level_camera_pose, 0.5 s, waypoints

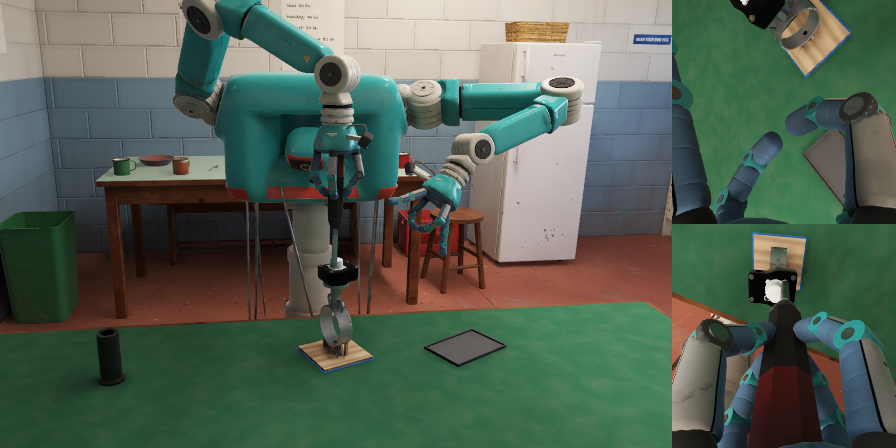R 3 243 1101, 0 100 -1, -98 0 18, 21, tips 0 -17 123, 18 0 122, 0 17 123, -16 0 123. L 169 340 1182, -57 73 -38, -49 7 87, 9, tips 0 11 111, 90 0 114, 0 -11 111, -90 0 114. Base. Camera 587, 0 27 96, 100 -1 0
R501561525500600499402500518021t500500500i500500500m500500500r500500500 L542585546443573462451507587009t500500500i500500500m500500500r500500500 B500500500

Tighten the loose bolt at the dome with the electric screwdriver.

R500562525500600499402500518006t501521487i470500480m505470480r529500481 Li504500497r496500496
